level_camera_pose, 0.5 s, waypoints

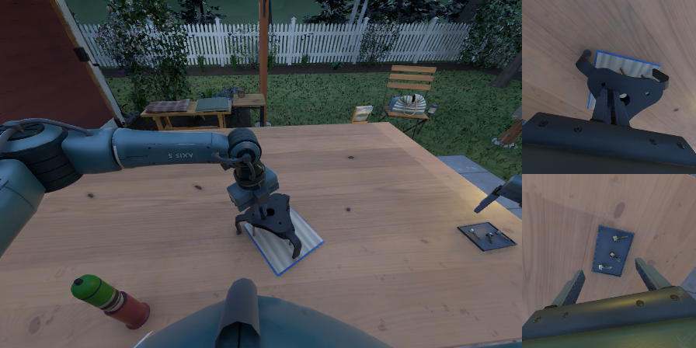R 665 428 296, 0 100 0, 58 0 -82, 90. L -2 402 303, 15 99 0, 82 -13 56, 8. Base. Head -5 41. Camera 505, 0 66 75, 100 0 0
R666607324500600500558500418090 L500600326515599500582487556008 B500500500 E500500

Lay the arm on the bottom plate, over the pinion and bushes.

L500601326516599500582487555000
